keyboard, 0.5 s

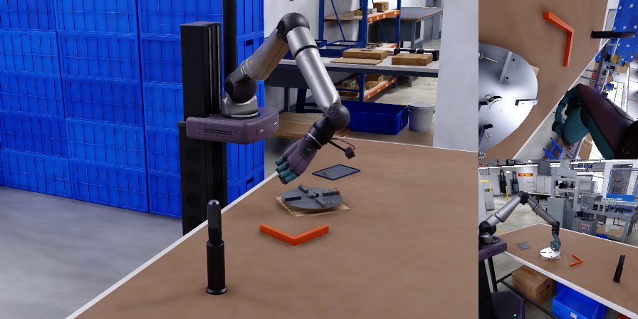R 118 587 1760, -57 66 49, -40 31 -86, 0, tips 18 40 106, 19 52 108, 7 44 71, -10 41 63, -21 39 57. Base. Camera 682, 0 29 96, 100 1 0

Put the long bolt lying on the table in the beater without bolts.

> d5 f6 w4 k3 e3 j18
